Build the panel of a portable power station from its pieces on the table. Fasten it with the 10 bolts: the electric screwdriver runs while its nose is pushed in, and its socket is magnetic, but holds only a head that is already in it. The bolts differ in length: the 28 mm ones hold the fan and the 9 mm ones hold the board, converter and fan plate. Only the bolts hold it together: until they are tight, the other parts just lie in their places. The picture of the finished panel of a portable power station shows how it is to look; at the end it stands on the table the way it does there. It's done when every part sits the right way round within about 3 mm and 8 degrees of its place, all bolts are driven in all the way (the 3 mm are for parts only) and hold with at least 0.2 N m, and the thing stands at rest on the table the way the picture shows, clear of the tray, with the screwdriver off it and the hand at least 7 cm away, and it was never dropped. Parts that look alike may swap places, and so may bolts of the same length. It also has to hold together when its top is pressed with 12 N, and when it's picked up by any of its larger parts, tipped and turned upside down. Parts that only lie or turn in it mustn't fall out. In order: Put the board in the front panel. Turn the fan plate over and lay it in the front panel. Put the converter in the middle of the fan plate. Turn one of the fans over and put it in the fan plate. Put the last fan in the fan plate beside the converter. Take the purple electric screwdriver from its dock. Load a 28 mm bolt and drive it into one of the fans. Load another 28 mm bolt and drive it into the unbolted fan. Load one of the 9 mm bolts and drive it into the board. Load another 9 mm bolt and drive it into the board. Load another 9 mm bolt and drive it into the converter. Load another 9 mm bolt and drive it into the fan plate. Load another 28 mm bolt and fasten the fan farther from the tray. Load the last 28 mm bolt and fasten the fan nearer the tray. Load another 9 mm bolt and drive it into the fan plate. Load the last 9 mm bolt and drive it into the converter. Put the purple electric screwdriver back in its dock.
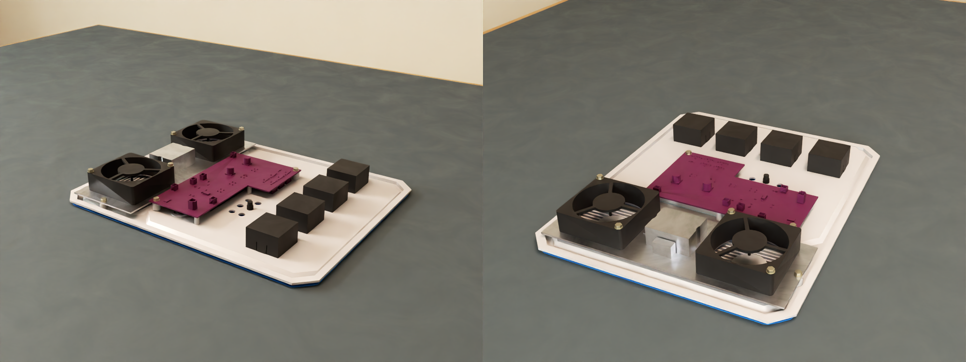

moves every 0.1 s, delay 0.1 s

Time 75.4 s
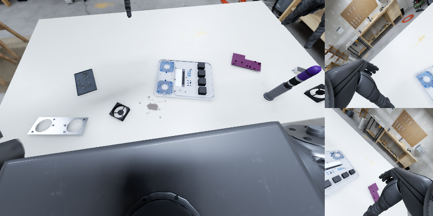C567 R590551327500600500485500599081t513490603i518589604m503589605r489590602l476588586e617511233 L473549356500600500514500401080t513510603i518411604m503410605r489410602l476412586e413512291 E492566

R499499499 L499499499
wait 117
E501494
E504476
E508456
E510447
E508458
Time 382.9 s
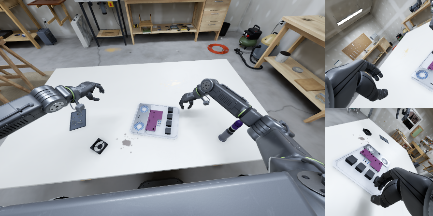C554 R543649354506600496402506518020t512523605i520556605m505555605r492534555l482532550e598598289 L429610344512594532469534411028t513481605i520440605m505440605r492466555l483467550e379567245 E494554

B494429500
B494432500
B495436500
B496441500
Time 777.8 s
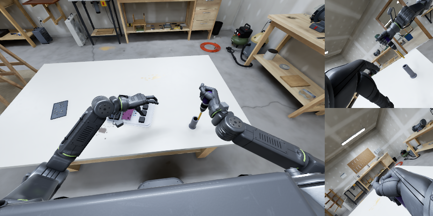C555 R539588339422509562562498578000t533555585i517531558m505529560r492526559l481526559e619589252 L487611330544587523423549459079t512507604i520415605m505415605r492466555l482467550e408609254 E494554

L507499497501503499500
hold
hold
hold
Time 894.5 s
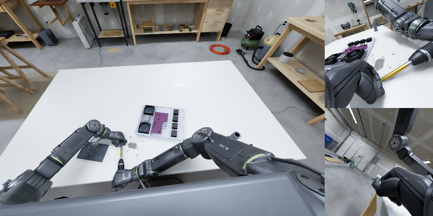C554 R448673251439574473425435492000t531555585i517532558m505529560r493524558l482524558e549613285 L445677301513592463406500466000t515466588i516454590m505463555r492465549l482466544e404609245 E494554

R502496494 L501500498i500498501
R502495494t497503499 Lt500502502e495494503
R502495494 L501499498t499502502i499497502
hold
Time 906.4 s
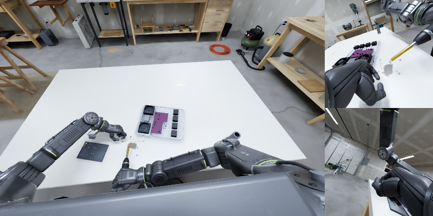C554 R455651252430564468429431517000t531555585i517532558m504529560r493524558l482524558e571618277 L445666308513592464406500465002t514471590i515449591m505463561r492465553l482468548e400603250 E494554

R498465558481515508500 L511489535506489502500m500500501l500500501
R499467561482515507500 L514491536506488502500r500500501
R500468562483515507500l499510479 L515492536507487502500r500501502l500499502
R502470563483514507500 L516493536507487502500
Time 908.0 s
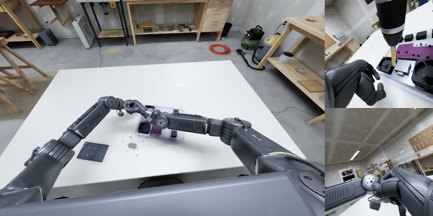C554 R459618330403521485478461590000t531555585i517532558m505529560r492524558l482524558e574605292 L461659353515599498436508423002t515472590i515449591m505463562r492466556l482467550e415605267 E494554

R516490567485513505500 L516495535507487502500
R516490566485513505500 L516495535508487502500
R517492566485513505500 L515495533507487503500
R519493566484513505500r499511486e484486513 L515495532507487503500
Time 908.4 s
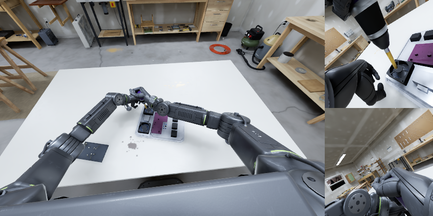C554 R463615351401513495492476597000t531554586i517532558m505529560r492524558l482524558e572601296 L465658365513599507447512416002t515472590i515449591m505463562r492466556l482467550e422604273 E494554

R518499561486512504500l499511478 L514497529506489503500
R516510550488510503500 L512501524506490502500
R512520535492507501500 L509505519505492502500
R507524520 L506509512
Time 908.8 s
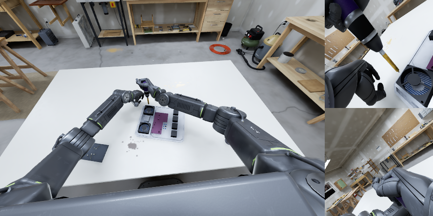C554 R468615369400507504504491600000t531554586i517532558m505529560r493524557l482524558e567597299 L469657374509599514457516411002t515472590i515449591m505463562r492466556l482467550e430604278 E494554

R503522509t498504498 L504510507502497501500
R501518502 L502511503
R500512499 L501508501
R500507498 L500505499
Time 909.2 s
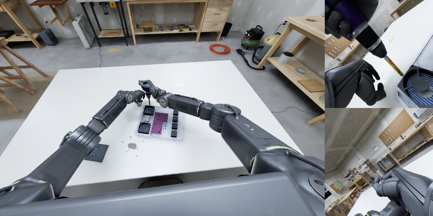C554 R469622373400507507506493600000t531555586i517532558m505529560r493524557l482524558e563595301 L470661377508598516460518410002t515472590i515449591m505463562r492466556l482467550e435604280 E494554

Rl500511478
hold
R501499498499501499500
hold
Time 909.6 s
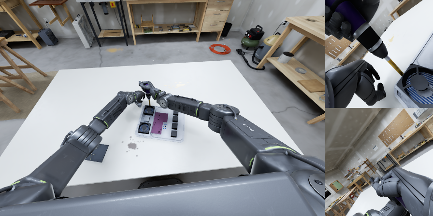C554 R469624373401508507506493600000t531555586i517532558m505529560r493524557l482524558e562596301 L470662377507598516460518410002t515472590i515449591m505463562r492466556l482467550e436604280 E494554

hold
R500498499
hold
Rl499511478
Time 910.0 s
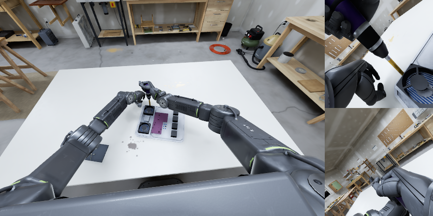C554 R469624373401508507507494600000t531555586i517532558m505529560r493524557l482524558e562596301 L470662377507598516460518410002t515472590i515449591m505463562r492466556l482467550e436604281 E494554

hold
hold
hold
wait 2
Rr498511487
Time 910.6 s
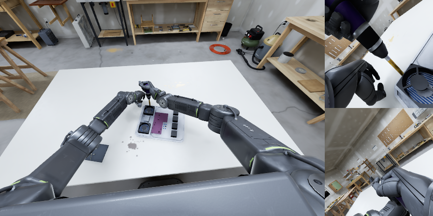C554 R469624373401508507507494600000t531555586i517532558m505529560r493524557l482524558e562596301 L470662377507598516460518410002t515472590i515449591m505463562r492466556l482467550e436604280 E494554

hold
hold
hold
Rl498510479
Rr499511487
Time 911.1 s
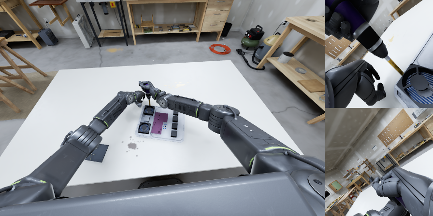C554 R469624373401508507507494600000t531555586i517532558m505529560r492524558l482524558e562596301 L470662377507598516460518410002t515472590i515449591m505463562r492466556l482467550e436604280 E494554

Rt497503497
hold
hold
hold
Rt498503499l500511479
hold
hold
Rt498503499
hold
hold
Rt498503499
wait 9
Rm500509485
hold
hold
Rt498503498
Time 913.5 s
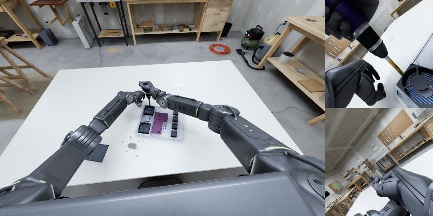C554 R469624373401508507507494600000t531555586i517532558m505529560r493524558l482524558e562596301 L470662377507598516460518410002t515472590i515449591m505463562r492466556l482467550e436604280 E494554

hold
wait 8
Rl499510479
R501499499m500509484
R502499499
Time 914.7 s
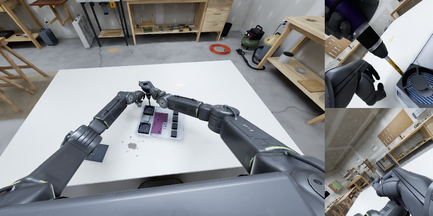C554 R469624373401508507507494600000t531555585i517532558m505529560r493524558l482524558e562596301 L470662377507598516460518410002t515472590i515449591m505463562r492466556l482467550e436604280 E494554

R502499499
R502500499
hold
hold
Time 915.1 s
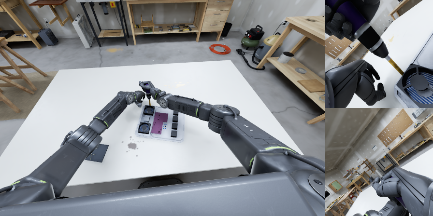C554 R469624373401508507507494600000t531555585i517532558m505529560r493524558l482524558e562596301 L470662377507598516460518410002t515472590i515449591m505463562r492466556l482467550e436604280 E494554

R500499498i499506488
R500500498
R500501498
R500501499
R500498498t499503499
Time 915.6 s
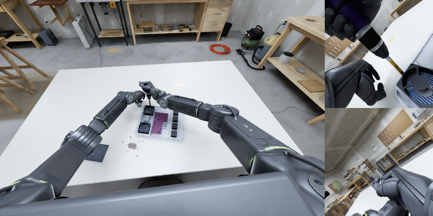C554 R469624374401508507507494600000t531555585i517532558m505529560r493524558l482524558e562596301 L470662377507598516460518410002t515472590i515449591m505463562r492466556l482467550e436604281 E494554

hold
R501498499
hold
R501498498t498503498
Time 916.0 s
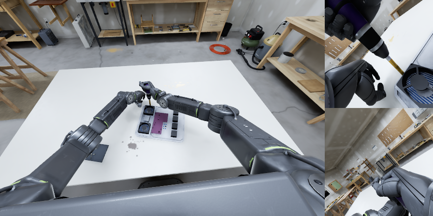C554 R469624374401508507507494600000t531555586i517532558m505529560r493524558l482524558e562596301 L470662378507598516460518410002t515472590i515449591m505463562r492466556l482467550e436604281 E494554

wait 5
Rm499509484
hold
Rl499511478
R500497499
R500496499i500506488
hold
hold
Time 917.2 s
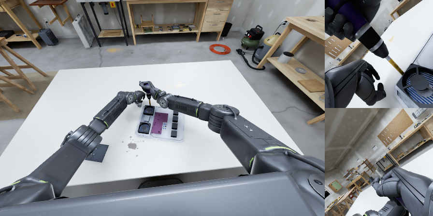C554 R469624374401508507507494600000t531555585i517532558m504529560r493524558l482524558e562596301 L470662377507598516460518410002t515472590i515449591m505463562r492466556l482467550e436604280 E494554

hold
hold
hold
Rt497503499
Rm500509484
Rl500511478
hold
hold
hold
hold
hold
Rt498503498l499511478
hold
hold
hold
hold
hold
hold
hold
hold
hold
hold
Rl498510479
hold
hold
hold
hold
Rl499511479
Rr498511486
Rl500511479
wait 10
Rr499511487
hold
hold
Rt498502499
hold
hold
hold
hold
hold
Rl499510479
R500499498i499506488
R500500498
R500501498
hold
R501501498
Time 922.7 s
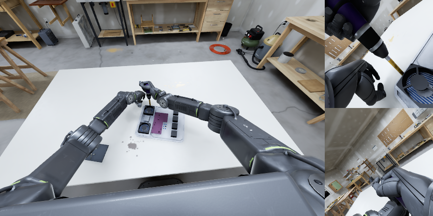C554 R469624374401508507507494600000t531555585i517532558m505529560r493524558l482524558e562596301 L470662377507598516460518410002t515472590i515449591m505463562r492466556l482467550e436604280 E494554

R501501498
R501502498
R500498498
hold
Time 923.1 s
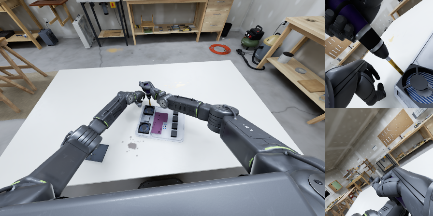C554 R469624374401508507507494600000t531555585i517532558m505529560r493524558l482524558e561596301 L470662378507598516460518410002t515472590i515449591m505463562r492466556l482467550e436604281 E494554

hold
R501498499
hold
hold
Rt498503499
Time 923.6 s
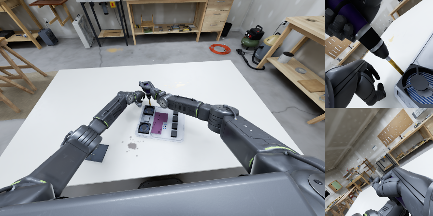C554 R469624374401508507507494600000t531555585i517532558m505529560r493524558l482524558e562596301 L470662377507598516460518410002t515472590i515449591m505463562r492466556l482467550e436604281 E494554

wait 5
R500497498
R500496498
hold
Rt498503498
Ri500506488
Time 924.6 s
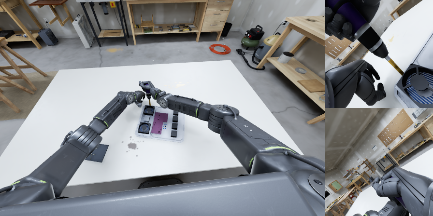C554 R469624374401508508507494600000t531555586i517532558m505529560r493524558l482524558e562596301 L470662377507598516460518410002t515472590i515449591m505463562r492466556l482467550e436604280 E494554

hold
hold
hold
hold
Rm500509485
hold
hold
Rl499511478
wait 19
Rl500511478
Rt499502499
hold
Rm499509484
hold
hold
hold
Rl499511478
hold
Rt498502499
hold
Rl499511479
hold
Rm500509484
hold
hold
Rl498511479
hold
hold
hold
hold
Rr498511487l499511479
hold
hold
hold
R501499498
hold
hold
R500500499t498502499
R500501499
R500501499i499506488
